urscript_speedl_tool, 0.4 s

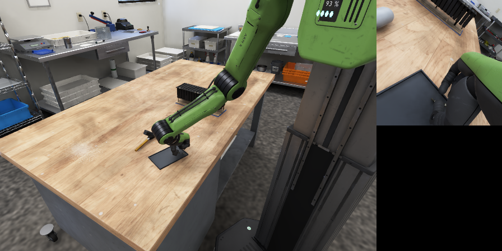R -41 593 715, 5 99 9, 49 -10 86, 4, tips 17 33 107, 18 61 108, 7 43 74, -10 40 66. Base. Camera 606, 0 54 84, 100 0 0

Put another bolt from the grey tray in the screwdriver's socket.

speedl(in_tool([0.006, -0.003, 0.030, 0.00, -0.01, 0.08]), a=5)
rq_move(245)
set_thumb([0.000, 0.000, 0.000])
set_index([0.000, 0.000, 0.000])
set_middle([0.000, 0.000, 0.000])
set_ring([0.000, 0.000, 0.000])
set_base([0.000, 0.000, 0.000])
